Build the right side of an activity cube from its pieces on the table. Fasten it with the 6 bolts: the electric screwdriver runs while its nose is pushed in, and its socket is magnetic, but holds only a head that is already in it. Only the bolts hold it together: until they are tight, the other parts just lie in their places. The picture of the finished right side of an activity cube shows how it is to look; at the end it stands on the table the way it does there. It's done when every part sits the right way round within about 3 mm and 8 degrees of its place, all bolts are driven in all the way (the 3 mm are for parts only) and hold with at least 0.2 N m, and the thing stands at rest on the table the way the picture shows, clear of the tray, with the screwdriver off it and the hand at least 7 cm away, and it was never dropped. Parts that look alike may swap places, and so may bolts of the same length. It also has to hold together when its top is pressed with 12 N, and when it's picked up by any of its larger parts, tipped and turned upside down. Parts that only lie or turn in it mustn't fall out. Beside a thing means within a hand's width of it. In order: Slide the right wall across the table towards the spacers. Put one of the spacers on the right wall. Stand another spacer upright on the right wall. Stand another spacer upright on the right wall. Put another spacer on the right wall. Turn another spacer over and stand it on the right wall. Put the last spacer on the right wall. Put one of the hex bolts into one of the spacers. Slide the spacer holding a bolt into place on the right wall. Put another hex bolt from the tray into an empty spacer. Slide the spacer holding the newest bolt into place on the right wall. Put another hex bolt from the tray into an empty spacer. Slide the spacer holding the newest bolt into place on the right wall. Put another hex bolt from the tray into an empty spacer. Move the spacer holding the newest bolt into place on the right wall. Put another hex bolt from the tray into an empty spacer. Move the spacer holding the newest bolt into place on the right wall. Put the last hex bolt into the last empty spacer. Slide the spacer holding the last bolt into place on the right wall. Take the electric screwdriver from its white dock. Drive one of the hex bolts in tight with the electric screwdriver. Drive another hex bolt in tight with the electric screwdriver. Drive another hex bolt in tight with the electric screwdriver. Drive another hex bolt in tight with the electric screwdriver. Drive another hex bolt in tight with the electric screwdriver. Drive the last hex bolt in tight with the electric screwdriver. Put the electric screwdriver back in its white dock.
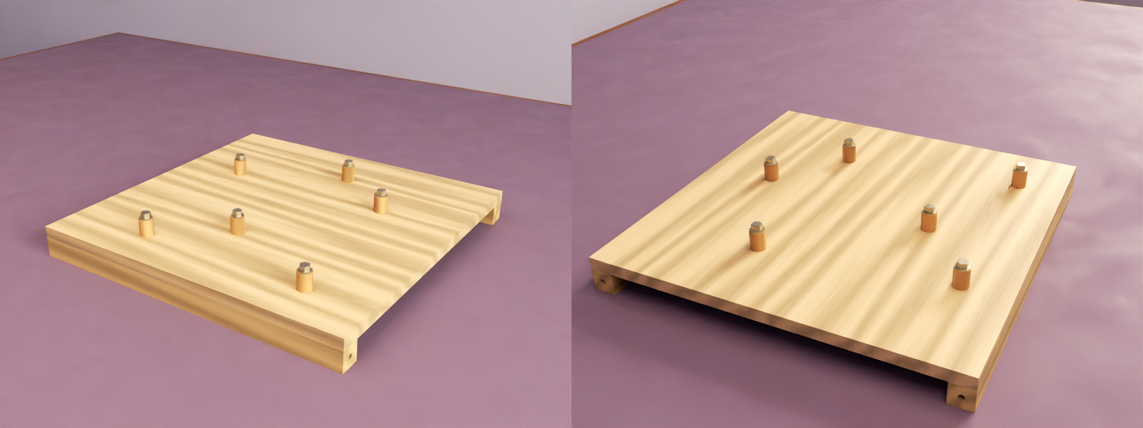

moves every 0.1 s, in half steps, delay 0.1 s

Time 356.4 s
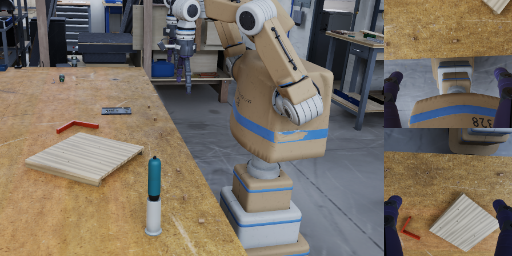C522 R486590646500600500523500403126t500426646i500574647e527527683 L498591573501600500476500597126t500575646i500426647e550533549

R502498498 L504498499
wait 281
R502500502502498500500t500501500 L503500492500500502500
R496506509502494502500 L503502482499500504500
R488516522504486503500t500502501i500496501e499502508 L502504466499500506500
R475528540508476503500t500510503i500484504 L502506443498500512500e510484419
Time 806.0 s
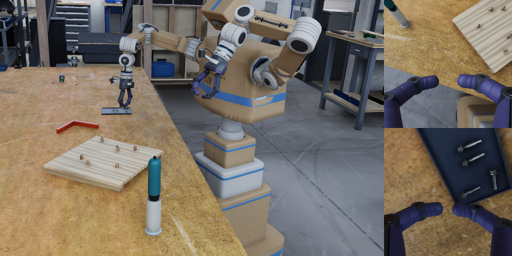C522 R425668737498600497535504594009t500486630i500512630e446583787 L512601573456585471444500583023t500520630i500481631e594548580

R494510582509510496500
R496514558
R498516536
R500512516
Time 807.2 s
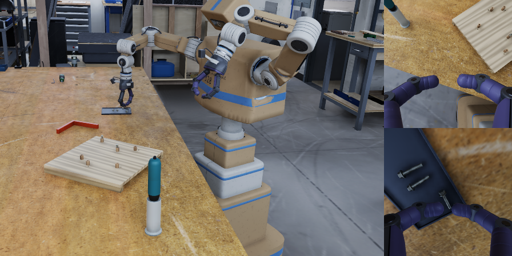C522 R423672751500600501539499592010t500486630i500513630e450587794 L512601573456585471444500583023t500520630i500481631e594548580

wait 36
R501500498
R499504497
R498510496
R500516500e493498491
R502518501 Le497500501
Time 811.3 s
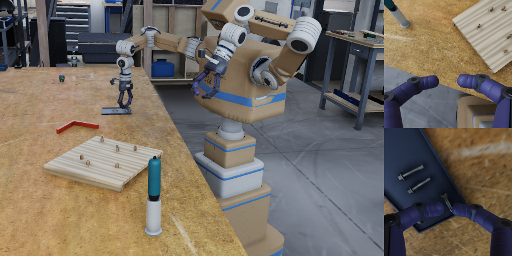C522 R423675751500600501539499592010t500486630i500513630e449587793 L512601573456585471444500583023t500520630i500481631e594548580

R502514501e497500494
R503510502
hold
Ri500501501
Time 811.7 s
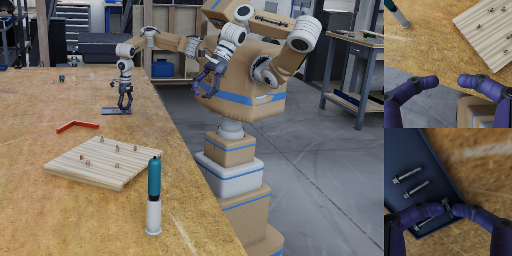C522 R423677751500600501539499592009t500486630i500511629e448587792 L512601573456585471444500583023t500520630i500481631e594547580

Ri500502502
hold
Ri500503502
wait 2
Ri500503503
Ri500504503
Rt500501500i500502503
Rt500502499i500499500
Rt500504498i500496498
R502498501t500504498i500494497
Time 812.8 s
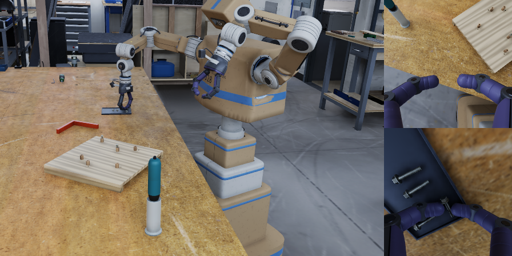C522 R423677751500600501539499592007t500488629i500511630e448587792 L512601573456585471444500583023t500520630i500481631e594547580

Rt500504498i500494497
Rt500503499i500495498
R503498499i500496499
Rt500503499
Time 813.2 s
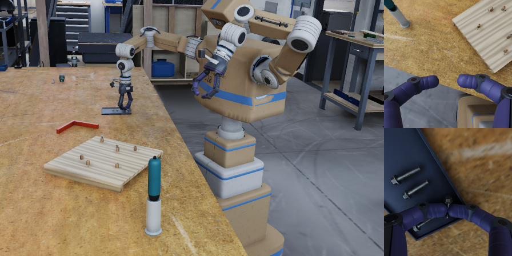C522 R423677751500600501539499592000t500491628i500507628e448587792 L512601573456585471444500583023t500520630i500481631e594547580

R503500499i500495499
Rt500503499i500495498
R502502501
hold
Rt500503499
R502500501
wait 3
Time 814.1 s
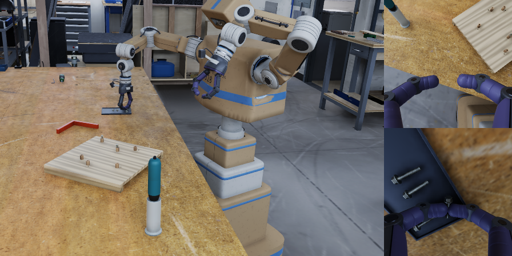C522 R423677751500600501539499592000t500491628i500507628e448587792 L512601573456585471444500583023t500520630i500481631e594547580

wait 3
Re500548504
Le497500501
Ri500494498e500522500
Rt500504499
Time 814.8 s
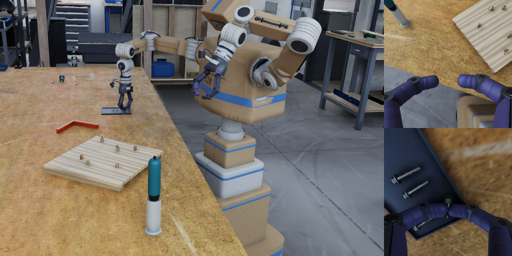C522 R422677751500600501539499592000t500491629i500507629e449592793 L512601573456585470444500583023t500520630i500481631e594547580

Ri500494497
R504494500
R504488500
R503480499e498484496
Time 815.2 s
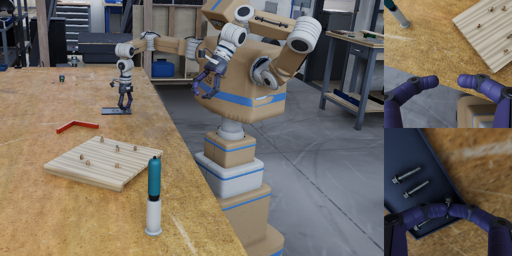C522 R423676751500600501539499592000t500492629i500508629e449593794 L512601573456585471444500583023t500520630i500481631e594548580

R502474497500504500500t500504498i500493496
R504476489504514500500
R507482481508526502500e481474468
R507486469513540505500e474464450 Le497504501
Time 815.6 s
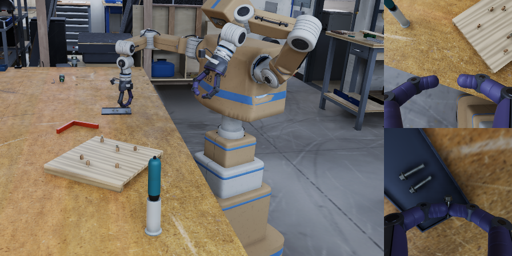C522 R423672749500600504548497588000t500492629i500508629e447588791 L512601573457585471444500583023t500520630i500481631e594546579

R508494463515550506500e469462433
R508498463517554507500e470466425
R508494458515556511500e473456415
R508496458515556514500e477458408
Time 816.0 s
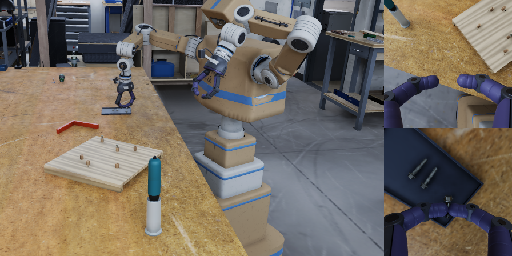C522 R424672741497599515577492564000t500492629i500508629e441580776 L512601573456585471444500583023t500520630i500481631e594547580

R510496459515556514500
R509496461514554515500e490480411
R510500464513548514500
R505504471509538512500e496494431
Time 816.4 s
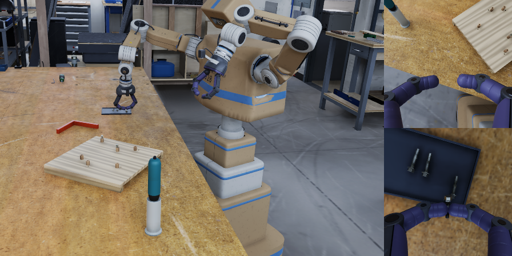C522 R425672733495596527595497530000t500492629i500508629e439575758 L512602573456585471444500583023t500520630i500481631e594548580

R504508481507526508500
R502512492504514505500e500498465
R504512498
R502504501
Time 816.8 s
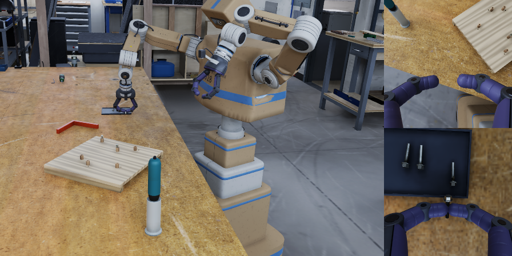C522 R426674731495595531598500518000t500492629i500508629e439575751 L512601573456585471444500583023t500520630i500481631e594547580

hold
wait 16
Ri500492495
hold
hold
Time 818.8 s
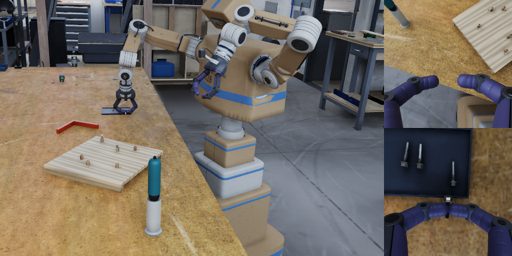C522 R426674731495595531598500518000t500492629i500507629e439575751 L512601573456585471444500583023t500520630i500481631e594547580

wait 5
Rt500503499
hold
hold
hold
Rt500504498
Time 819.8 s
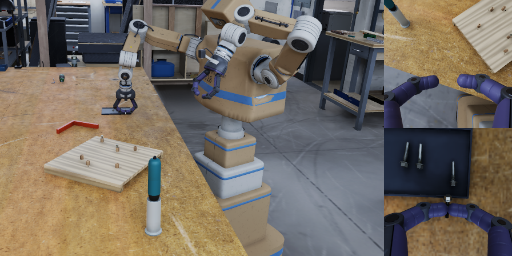C522 R426674731495595531598500518000t500492629i500507629e439575751 L512601573456585471444500583023t500520630i500481631e594547580

hold
hold
hold
hold
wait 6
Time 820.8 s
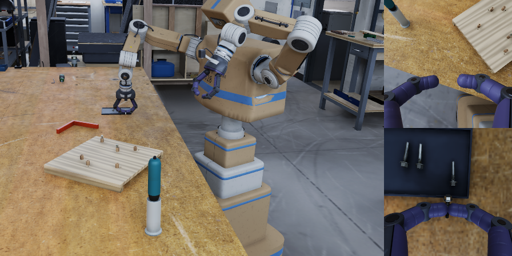C522 R426674731495595531598500518000t500492629i500507629e439575751 L512601573456585471444500583023t500520630i500481631e594547580

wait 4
R502498501
R502500501t500503499
R503504499497498501500
R503504499
R502504501500500500500t500502499i500494496
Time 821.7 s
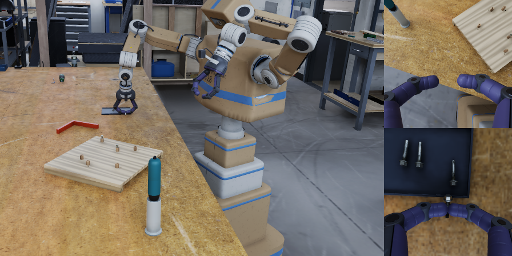C522 R426675730494595530598500519000t500492629i500507630e438576751 L512601573456585471444500583023t500520630i500481631e594547580

Rt500501500i500498499
Rt500499500i500501500
Rt500498500i500502500
hold
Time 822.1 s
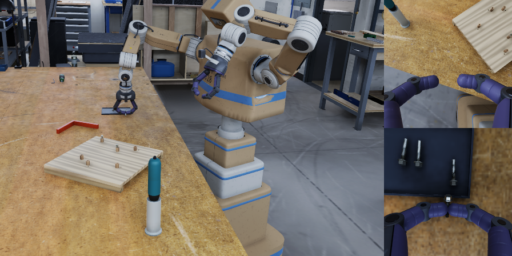C522 R426676730495595530598500518000t500491629i500508630e438576751 L512601573456585471444500583023t500520630i500481631e594547580

Rt500498500i500502500
Rt500496501i500504501
Ri500504501
hold
Rt500499500
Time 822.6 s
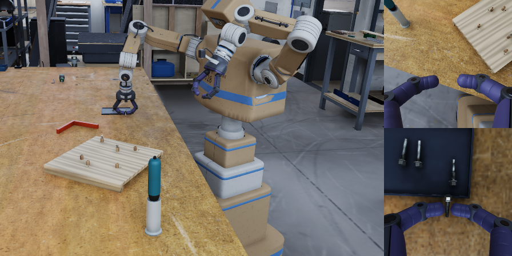C522 R426676730495595530598500518009t500487630i500512630e438576751 L512601573456585471444500583023t500520630i500481631e594547580

R502498501498500499500
R502498501491500499500
R501498503483500497500
R501500503471500495500
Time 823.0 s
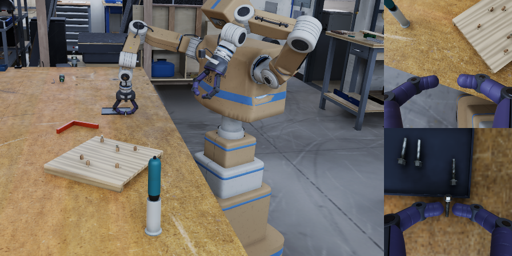C522 R426676730495596526598500519010t500486630i500513630e438576756 L512601573456585471444500583023t500520630i500481631e594547580

R502500501462500494500
R502500501457500494500e517534614
R502500504458502492500
R501500505469502493500
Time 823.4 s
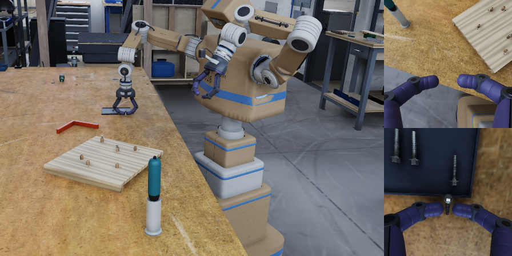C522 R426677729500600500598500518010t500486630i500513630e442582778 L512601573456585471444500583023t500520630i500481631e594547580

R501498503479500497500
R502498501489500498500
hold
hold
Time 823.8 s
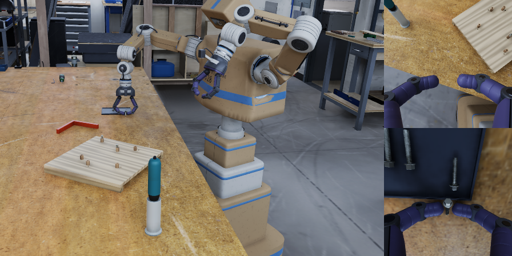C522 R426677729503599487598500518010t500486630i500513630e444584784 L512601573456585471444500583023t500520630i500481631e594547580

hold
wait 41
R502500501
R502502501
R503502499
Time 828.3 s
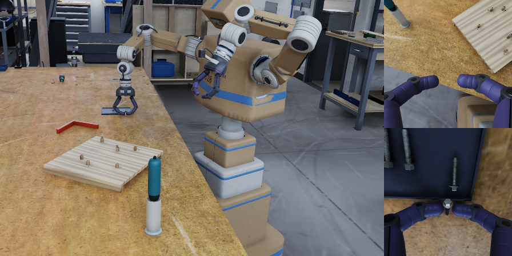C522 R426677730503599487598500518010t500486630i500513630e444584784 L512601573456585471444500583023t500520630i500481631e594547580

hold
hold
Ri500501500
hold
hold
R502498501t500499501
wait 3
R502500501
Rt500501501i500498501
R502502501t500501500i500498499
Rt500503499i500495498
Rt500505497i500493496
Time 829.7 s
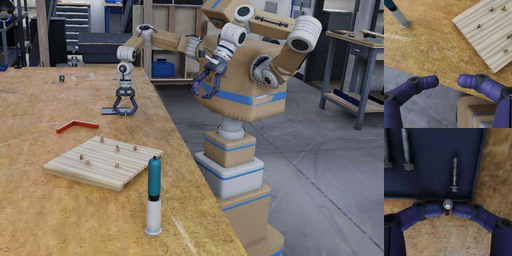C522 R426678729502599487598500518008t500487629i500512630e444584784 L512601573456585471444500583023t500520630i500481631e594547580

Rt500504498
R502498501t500503499i500495498
Rt500502500i500497499
R502498501i500498500
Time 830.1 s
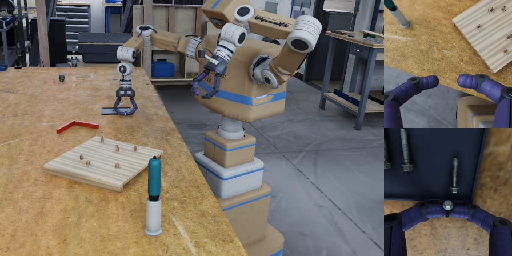C522 R426678729503599487598500518001t500490628i500508628e444584784 L512601573456585471444500583023t500520630i500481631e594547580

R502500501t500501500
R502502501t500500501i500499501
Ri500500501
Ri500501501
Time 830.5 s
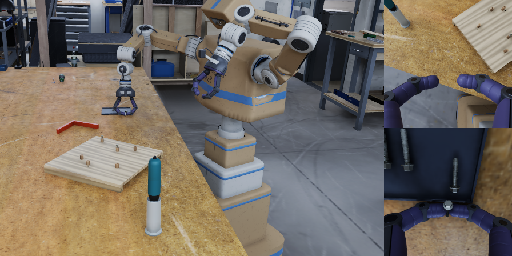C522 R426678729502599487598500518002t500491628i500509628e444584784 L512601573456585471444500583023t500520630i500481631e594547580

hold
Rt500501500i500498499
Rt500503499i500495498
R502500501
hold
hold
Ri500495498
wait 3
Re503574515
Le497502501
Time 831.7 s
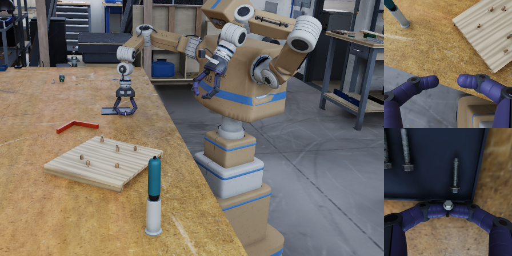C522 R426678729502599487598500518001t500491628i500508628e444588784 L512601573456585471444500583023t500520630i500481631e594548580

Rt500503500e503544511
Le497492498
Ri500494498e499508497
R503500499
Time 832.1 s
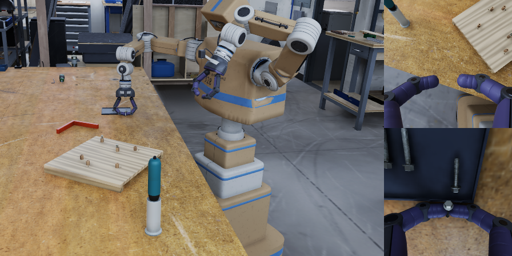C522 R426678729503599487598500518001t500491628i500508629e444592786 L512601573456585471444500583023t500520630i500481631e594547580

Rt500504498
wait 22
Rt500503499i500495498
R503496502t500502500i500496499
R503488502i500497499
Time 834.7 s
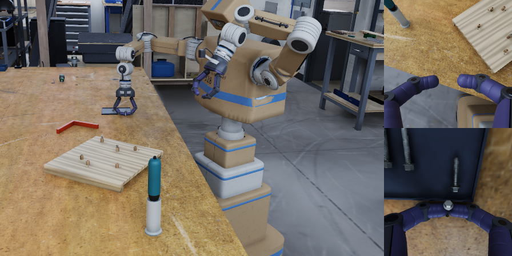C522 R426678729502599487598500518000t500491628i500508629e444593786 L512601573456585471444500583023t500520630i500481631e594548580

R504470498497496501500t500501500i500498499
R504454489496492502500i500498499e501474498
R507458469491480507500
R510470450488466509500i500499499
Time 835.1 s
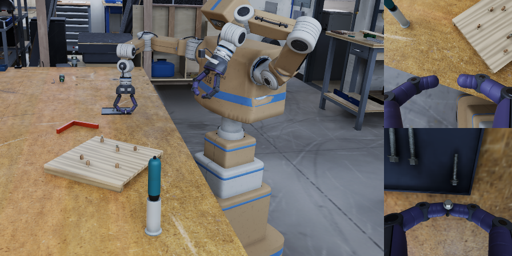C522 R426672728502599485598502522002t500491629i500509630e445590786 L512601573456585470444500583023t500520630i500481631e594547580

R513480434486456513500t500501500
R513478422483448518500
R515478419482446522500
R516476417481446524500i500498500
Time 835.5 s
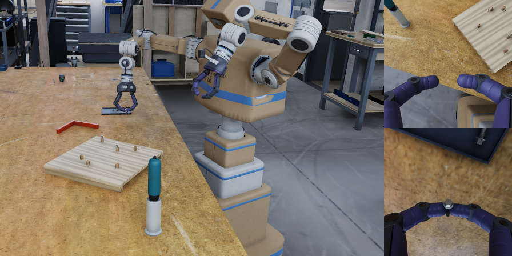C522 R428668713498597474584515552002t500491630i500509630e442589781 L512601573456585471444500583023t500520630i500481631e594547580

R517476415481448524500
R517476415483448525500
R517476415484448528500
R517476415485448530500
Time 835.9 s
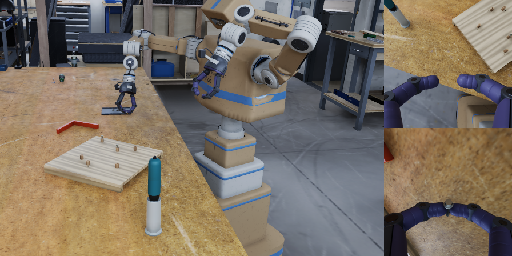C522 R431663695494592462554535576002t500490630i500509630e440589774 L512601573456585471444500583023t500520630i500481631e594547580

R518480418485452530500
R518484418485452533500
R519488416486452536500
R520490414487452539500e492504447
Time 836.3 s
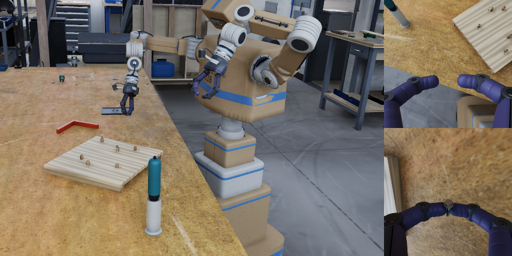C522 R435659676489586450515551585002t500490630i500509630e437590764 L512601573456585471444500583023t500520630i500481631e594547580

R522492415487454539500
R520492419488456540500
R522492418487458541500
R522494418488460544500
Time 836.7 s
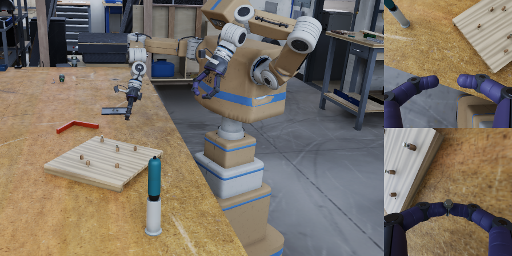C522 R439658658485578439471556578002t500490630i500509630e436591752 L512601573456585471444500583023t500520630i500481631e594548580

R524494419490460545500
R524492419490460545500
R524494419491462548500
R524494419490464550500e513512438
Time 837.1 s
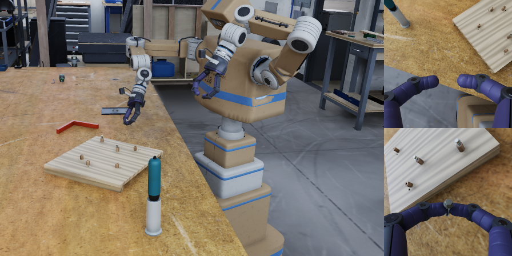C522 R443657640481568429435545560002t500490630i500509630e437595740 L512601573456585471444500583023t500520630i500481631e594548580

R527494418491466551500e517502431
R525494422491468551500
R525496422492470549500
R524496424494476545500
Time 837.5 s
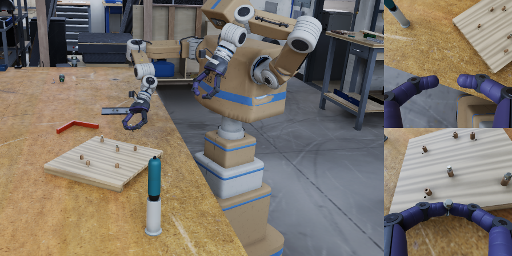C522 R449656622478556421410519539002t500490630i500509630e441595726 L513602573456585471444500583023t500520630i500481631e594547580

R522496427496484535500
R518498437497490521500
R512506456
R507514476
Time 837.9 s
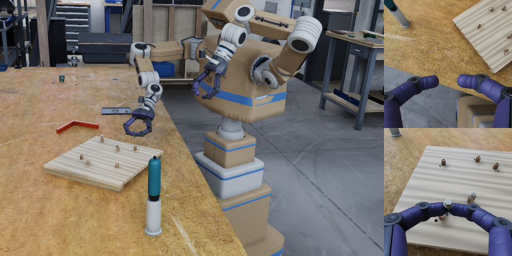C522 R453656607475550417404500528002t500490630i500509630e448597714 L513601573456585471444500583023t500520630i500481631e594547580

R502512492
hold
hold
hold
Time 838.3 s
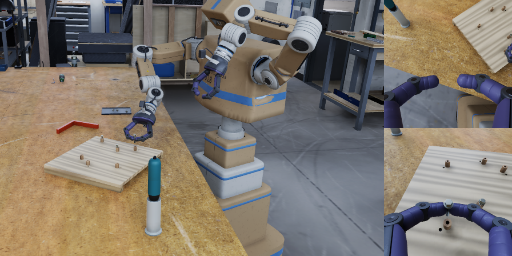C522 R453658605475549417404500529002t500490630i500509630e449599712 L513601573456585471444500583023t500520630i500481631e594547580

Ri500498499
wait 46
R501500505
R503502511
R503506511
R502510508
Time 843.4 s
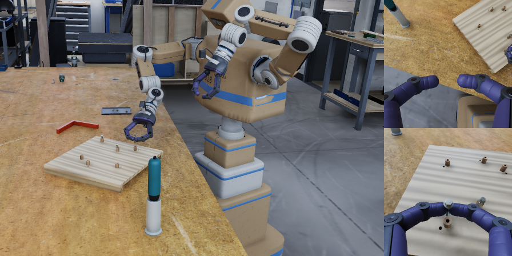C522 R454659606475549417404500529002t500490630i500509630e448599713 L513601573456585471444500583023t500520630i500481631e594547580

R501512505
R500508504
R501504503
hold
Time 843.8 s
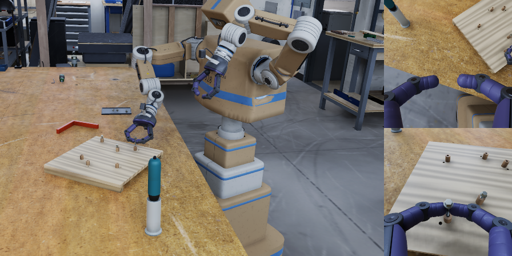C522 R454661607475549417404500529002t500490630i500509630e448601713 L513601573456585471444500583023t500520630i500481631e594547580

R501498503
hold
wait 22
R501498503e502494497
R501500503
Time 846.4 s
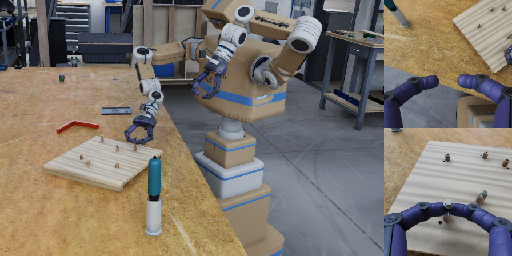C522 R454662607475549417404500529002t500490630i500509630e448600713 L513601573456585471444500583023t500520630i500481631e594547580

R500500500e505492491
R500502500
R500500500e505492491
hold
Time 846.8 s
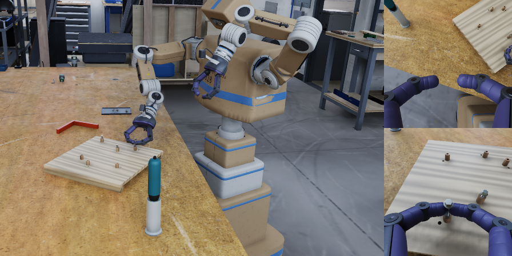C522 R453663606475549417404500529002t500490630i500509630e449599711 L513602573456585471444500583023t500520630i500481631e594547580

hold
hold
hold
hold
hold
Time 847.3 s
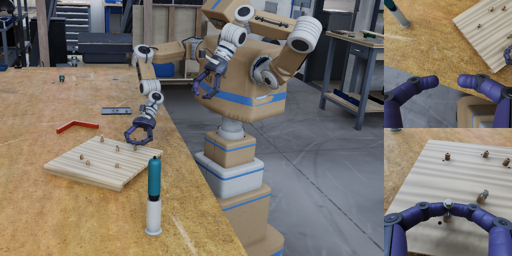C522 R453663606475549417404500529002t500490630i500509630e449598711 L513601573456585471444500583023t500520630i500481631e594547580

hold
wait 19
R501498503
R501500503
hold
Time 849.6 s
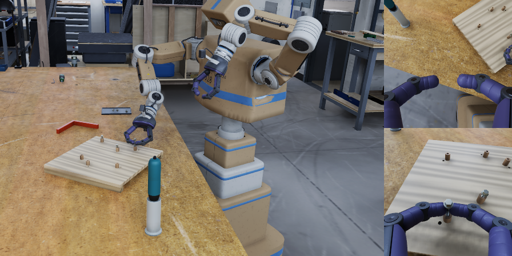C522 R453663606475549417404500529002t500490630i500509630e449598711 L513601573456585471444500583023t500520630i500481631e594547580

hold
R501498503
hold
hold
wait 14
